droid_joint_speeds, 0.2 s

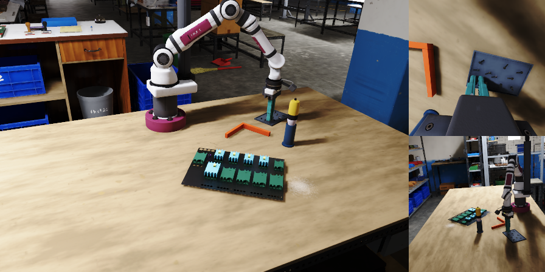R joints -70 49 92 -12 46 -151, 151 422 26, 0 1 -100, -49 87 0, 6. Camera 1222 -380 621, -80 37 -47, 41 91 2

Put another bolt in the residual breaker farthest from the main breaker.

[0.18, -0.33, 0.17, -0.04, 0.20, 0.06, 1.00]
